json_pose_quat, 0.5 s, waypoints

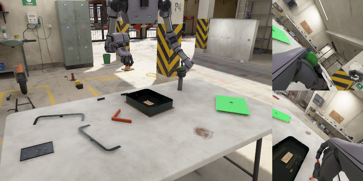R 402 -268 291, 9 2 -100, 98 17 9, 1, tips 16 35 108, 22 58 109, 5 44 74, -11 40 66, -27 38 59. L 318 194 180, 9 -99 5, -99 -9 -8, 16, tips 15 -13 127, 21 -48 124, 5 -42 84, -11 -39 76, -27 -37 73. Base. Camera 1663 -758 641, -85 37 -37, 40 92 -1
{"right": {"position": [0.402, -0.268, 0.291], "rotation": [0.027, 0.642, 0.765, 0.035], "gripper": 0.001, "thumb": [0.016, 0.035, 0.108], "index": [0.022, 0.058, 0.109], "middle": [0.005, 0.044, 0.074], "ring": [-0.011, 0.040, 0.066], "little": [-0.027, 0.038, 0.059]}, "left": {"position": [0.318, 0.194, 0.180], "rotation": [0.467, 0.488, -0.485, 0.555], "gripper": 0.016, "thumb": [0.015, -0.013, 0.127], "index": [0.021, -0.048, 0.124], "middle": [0.005, -0.042, 0.084], "ring": [-0.011, -0.039, 0.076], "little": [-0.027, -0.037, 0.073]}, "base": [0.000, 0.000, 0.000]}

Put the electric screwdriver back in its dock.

{"right": {"position": [0.402, -0.269, 0.291], "thumb": [0.016, 0.034, 0.108], "middle": [0.005, 0.044, 0.075], "ring": [-0.012, 0.040, 0.065]}, "left": {"rotation": [0.467, 0.488, -0.486, 0.555], "gripper": 0.096, "thumb": [0.015, 0.012, 0.123], "index": [0.026, -0.105, 0.125], "middle": [0.005, -0.104, 0.125], "ring": [-0.016, -0.105, 0.122], "little": [-0.039, -0.099, 0.105]}}
